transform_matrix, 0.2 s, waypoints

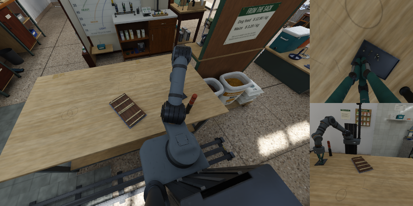R 589 -222 18, 0 -8 -100, -9 -99 8, 5. Base. Camera 8 148 778, 54 -16 -83, -29 -96 0
matrix: 0.996 -0.091 -0.004 0.589 -0.091 -0.993 -0.081 -0.222 0.003 0.081 -0.997 0.018; gripper: 0.005
base: 0.000 0.000 0.000

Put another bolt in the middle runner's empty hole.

matrix: 0.998 -0.065 -0.010 0.588 -0.065 -0.995 -0.079 -0.211 -0.005 0.079 -0.997 0.036; gripper: 0.000
